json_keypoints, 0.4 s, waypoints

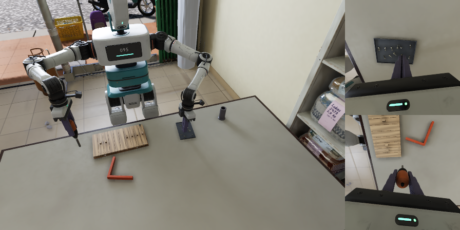R 547 -317 1011, 0 0 -100, 99 -16 -1, 38. L 491 269 795, 2 -9 -100, 99 13 0, 2. Base. Camera 1398 -36 1761, -73 18 -66, 26 97 -2
{"right": {"points": [547.9, -317.1, 1131.0, 518.9, -312.2, 1011.2, 575.8, -321.1, 1010.8]}, "left": {"points": [488.8, 279.5, 915.0, 501.5, 270.4, 795.5, 480.1, 267.6, 795.4]}, "base": [0.0, 0.0, 0.000]}

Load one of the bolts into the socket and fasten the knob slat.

{"right": {"points": [537.3, -272.1, 1130.5, 516.6, -284.5, 1010.5, 556.0, -258.0, 1010.4]}, "left": {"points": [476.1, 270.3, 939.4, 492.4, 241.8, 823.6, 472.8, 245.8, 821.6]}}
